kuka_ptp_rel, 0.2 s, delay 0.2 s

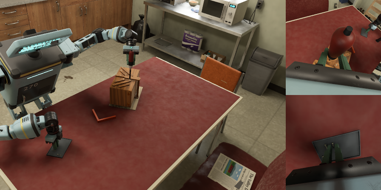R joints 91 30 -69 102 66 -99 33, 493 -132 22, 0 0 -100, -53 85 0, 11. L joints 91 104 -45 94 133 -73 -49, 434 532 324, 53 -50 -68, -68 -73 0, 33. Torso joints 360. Base. Camera 1482 -586 1174, -51 63 -59, 73 68 8

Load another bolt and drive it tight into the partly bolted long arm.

R: PTP_REL {A1 -0.10, A2 0.00, A3 -0.06, A4 -0.06, A5 -0.11, A6 0.11, A7 -0.04}
L: PTP_REL {A1 -0.04, A2 -0.01, A3 -0.04, A4 0.23, A5 -0.05, A6 0.22, A7 0.14}
L: GRIP(22.6)
